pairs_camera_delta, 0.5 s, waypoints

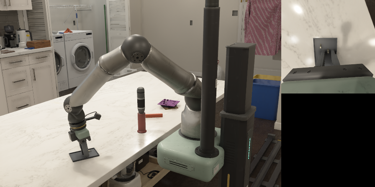R -236 253 1272, 15 93 34, 49 23 -84, 20. Base. Camera 604, -3 -96 -28

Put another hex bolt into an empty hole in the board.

position x=+0 y=+1 z=+0 grip=-6
